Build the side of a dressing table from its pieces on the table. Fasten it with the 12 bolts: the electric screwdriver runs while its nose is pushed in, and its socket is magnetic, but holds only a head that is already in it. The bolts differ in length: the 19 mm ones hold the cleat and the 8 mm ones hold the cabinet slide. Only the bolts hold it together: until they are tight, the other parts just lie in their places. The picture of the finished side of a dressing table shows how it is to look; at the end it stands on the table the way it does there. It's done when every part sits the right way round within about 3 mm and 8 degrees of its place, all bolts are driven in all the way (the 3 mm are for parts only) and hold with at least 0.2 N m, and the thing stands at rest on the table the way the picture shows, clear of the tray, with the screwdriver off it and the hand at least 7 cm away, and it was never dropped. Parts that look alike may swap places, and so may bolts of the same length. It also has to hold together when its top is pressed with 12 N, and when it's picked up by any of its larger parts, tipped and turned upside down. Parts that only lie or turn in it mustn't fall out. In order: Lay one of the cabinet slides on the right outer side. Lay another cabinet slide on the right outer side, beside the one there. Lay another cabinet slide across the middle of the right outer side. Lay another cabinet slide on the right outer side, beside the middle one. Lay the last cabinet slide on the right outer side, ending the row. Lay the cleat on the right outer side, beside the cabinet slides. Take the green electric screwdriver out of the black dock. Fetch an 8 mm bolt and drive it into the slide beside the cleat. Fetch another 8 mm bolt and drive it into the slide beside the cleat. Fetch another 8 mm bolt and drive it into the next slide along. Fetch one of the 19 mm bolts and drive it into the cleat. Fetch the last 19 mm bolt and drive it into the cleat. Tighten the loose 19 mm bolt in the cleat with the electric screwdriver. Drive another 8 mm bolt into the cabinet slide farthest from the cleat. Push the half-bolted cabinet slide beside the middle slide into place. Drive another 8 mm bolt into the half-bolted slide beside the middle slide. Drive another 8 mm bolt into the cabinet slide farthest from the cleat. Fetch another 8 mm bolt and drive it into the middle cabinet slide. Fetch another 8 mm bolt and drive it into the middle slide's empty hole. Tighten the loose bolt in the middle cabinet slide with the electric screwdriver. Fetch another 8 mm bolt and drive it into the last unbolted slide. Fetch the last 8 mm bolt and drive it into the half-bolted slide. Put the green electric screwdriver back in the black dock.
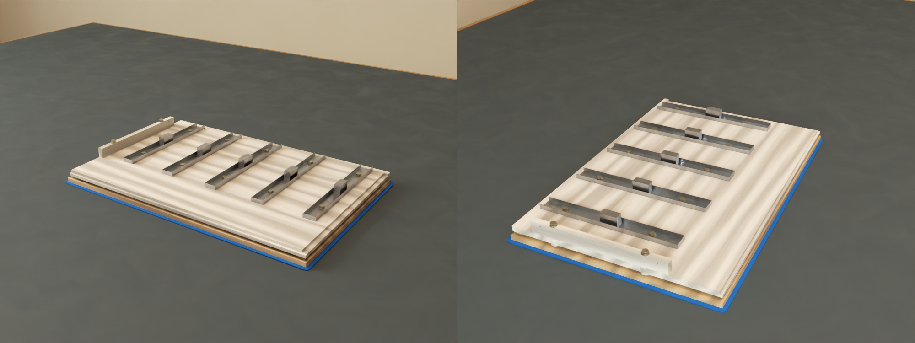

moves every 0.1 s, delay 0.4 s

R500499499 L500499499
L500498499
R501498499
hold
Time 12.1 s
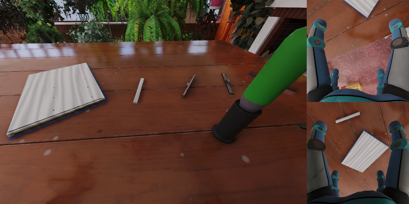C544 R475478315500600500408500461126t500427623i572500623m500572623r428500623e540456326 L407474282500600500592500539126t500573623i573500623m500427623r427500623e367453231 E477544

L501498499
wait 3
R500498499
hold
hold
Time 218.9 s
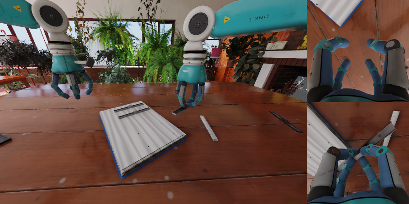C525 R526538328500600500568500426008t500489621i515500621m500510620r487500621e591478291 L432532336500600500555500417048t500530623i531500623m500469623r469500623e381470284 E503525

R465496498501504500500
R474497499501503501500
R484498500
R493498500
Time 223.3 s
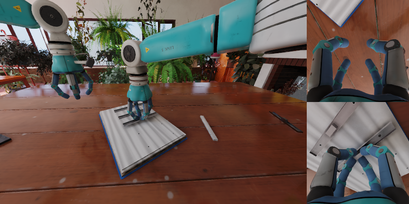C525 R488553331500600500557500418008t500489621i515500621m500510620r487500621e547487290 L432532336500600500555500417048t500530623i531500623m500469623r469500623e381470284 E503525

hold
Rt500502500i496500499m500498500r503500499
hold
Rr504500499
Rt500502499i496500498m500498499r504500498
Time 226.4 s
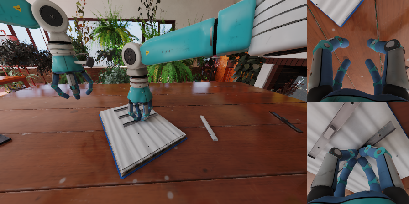C525 R489555331500600500556500417003t500491621i512500621m500508620r490500621e546488289 L432532336500600500555500417048t500530623i531500623m500469623r469500623e381470284 E503525

hold
hold
Rm500498499
hold
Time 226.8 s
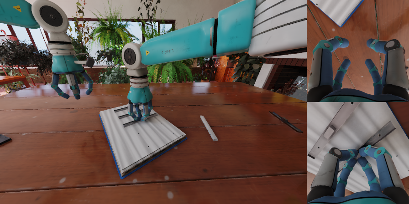C525 R489555331500600500556500417003t500491621i512500621m500508620r490500621e546488289 L432532336500600500556500417048t500530623i531500623m500469623r469500623e381470285 E503525

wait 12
Ri498500499m500499500r502500499
Rt500501500i499500500m500499500r501500500
Rt500498500i501500500m500501500r499500500
Rt500497500i503500500m500503500r497500500
Rt500495500i504500500m500505500r496500500
Rt500490501i508500501m500509501r492500501
Rt500480502i517500502m500518503r483500502
Rt500484502i514500502m500517503
Rt500490501m500513502r489500501
Ri506500500
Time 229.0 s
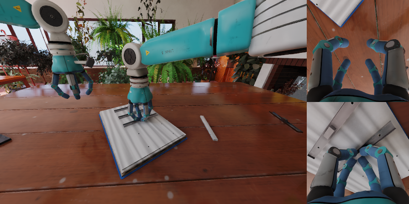C525 R489555331500600500556500417008t500489621i514500621m500510620r487500621e546488289 L432532336500600500555500417048t500530623i531500623m500469623r469500623e381470285 E503525

Ri505500500r497500500
Rt500499500m500502500
Ri501500500
hold
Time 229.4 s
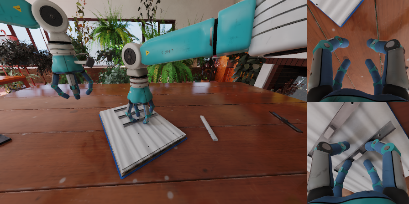C525 R489555331500600500556500417043t500471623i527500623m500527623r472500623e546488289 L432532336500600500555500417048t500530623i531500623m500469623r469500623e381470285 E503525

R500496499
R500489499
R501485499
R501486499
R500489499
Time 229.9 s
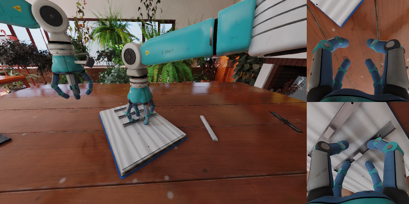C525 R489555331500600500556500417048t500469623i531500623m500530623r470500623e546488289 L432532336500600500555500417048t500530623i531500623m500469623r469500623e381470285 E503525

hold
R500497500
hold
hold
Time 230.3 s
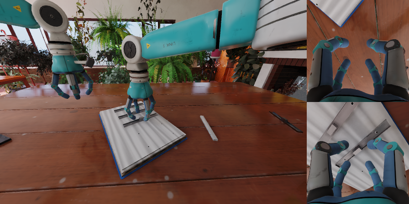C525 R489550331500600500556500417048t500469623i531500623m500531623r470500623e548485290 L432532336500600500555500417048t500530623i531500623m500469623r469500623e381470285 E503525

hold
hold
hold
hold
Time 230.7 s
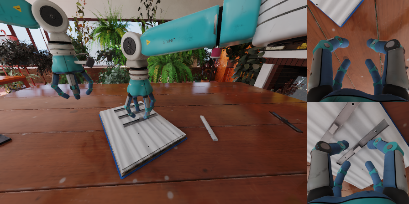C525 R489549332500600500556500417048t500469623i531500623m500531623r470500623e548484290 L432532336500600500555500417048t500530623i531500623m500469623r469500623e381470284 E503525

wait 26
Rm500499500
R500503499t500509500i492500500m500491500r509500500
R500509499t500502500i498500500m500497500r503500500
R500512498t500506499i492500498m500492498r508500498
R500512498t500506498i491500497m500491497r509500497
R500508499
hold
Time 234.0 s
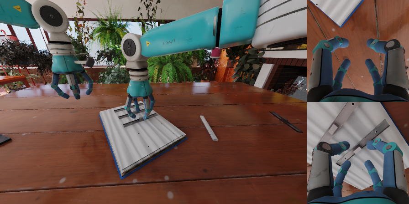C525 R489550332500600500556500417040t500473623i528500623m500527623r473500623e548485290 L432532336500600500555500417048t500530623i531500623m500469623r469500623e381470285 E503525

Rt500503500i496500500m500496500r503500500
Rt500502500m500497500r502500500
Rm500498500
Rt500502500i497500500m500497500r503500500
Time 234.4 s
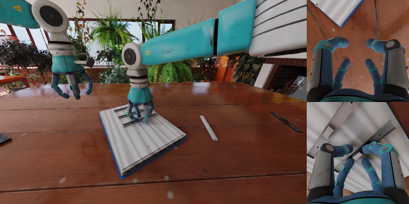C525 R489555331500600500556500417026t500479621i520500620m500519621r481500620e547488289 L432532336500600500555500417048t500530623i531500623m500469623r469500623e381470284 E503525

Rt500502500m500497500
Rt500503499i497500499m500497499r503500499
Rt500503499i497500499m500497499r503500499
hold
hold
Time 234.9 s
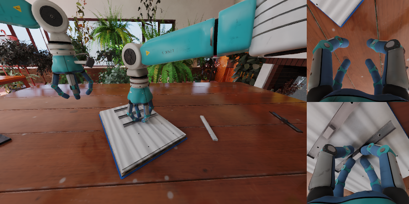C525 R489555331500600500556500417019t500482621i516500621m500515621r484500620e547488289 L432532336500600500555500417048t500530623i531500623m500469623r469500623e381470284 E503525

Rr503500500
hold
Rt500501500i497500499r503500499
Rm500499500
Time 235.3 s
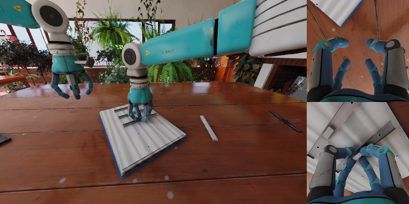C525 R489555331500600500556500417013t500485620i515500620m500512620r486500620e547488289 L432532336500600500555500417048t500530623i531500623m500469623r469500623e381470284 E503525

hold
Rr503500499
Rt500501500m500499500
Ri496500499
hold
Rr504500499
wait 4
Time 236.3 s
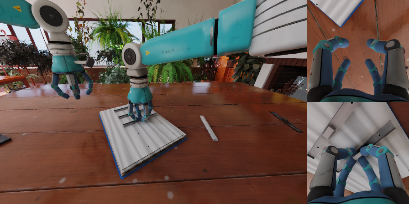C525 R489555331500600500556500417009t500487620i515500621m500510620r487500621e547488289 L432532336500600500555500417048t500530623i531500623m500469623r469500623e381470285 E503525

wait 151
R500498499
R500497499
hold
R501498499500499500500t500501500i496500499m500499500
R500498499500500500500
hold
Rt500501500m500499499r504500498
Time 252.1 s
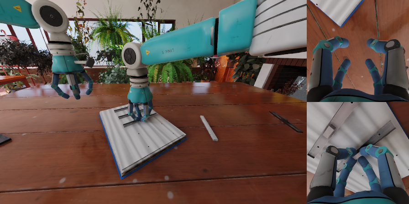C525 R489554331500600500556500417009t500487620i514500621m500510620r488500621e547488290 L432532336500600500555500417048t500530623i531500623m500469623r469500623e381470284 E503525

hold
Ri496500498m500499500
hold
hold
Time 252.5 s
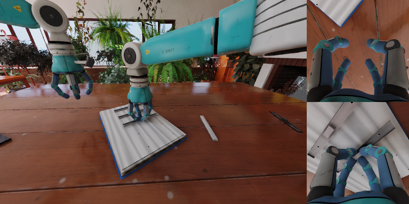C525 R489554331500600500556500417008t500488620i513500621m500509620r488500621e547487290 L432532336500600500555500417048t500530623i531500623m500469623r469500623e381470284 E503525

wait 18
Rt500501500
hold
hold
hold
hold
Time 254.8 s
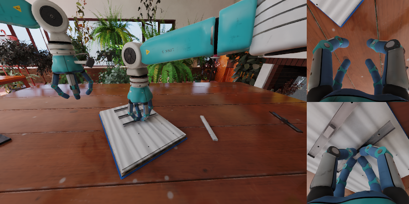C525 R489554331500600500556500417007t500488621i513500621m500508620r488500621e547487290 L432532336500600500555500417048t500530623i531500623m500469623r469500623e381470284 E503525

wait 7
Ri497500499
hold
hold
hold
Ri496500498
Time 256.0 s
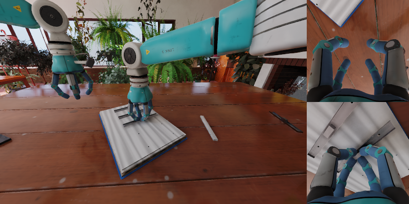C525 R489554331500600500556500417007t500488621i513500621m500508620r488500621e547487290 L432532336500600500555500417048t500530623i531500623m500469623r469500623e381470284 E503525

hold
hold
hold
hold
hold
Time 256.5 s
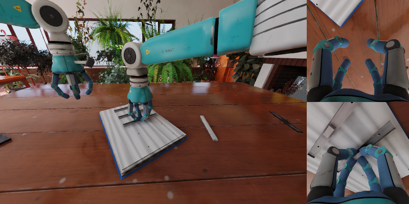C525 R489554331500600500556500417007t500488621i513500621m500508620r488500621e547487290 L432532336500600500555500417048t500530623i531500623m500469623r469500623e381470284 E503525

hold
hold
hold
Rt500501499i497500499
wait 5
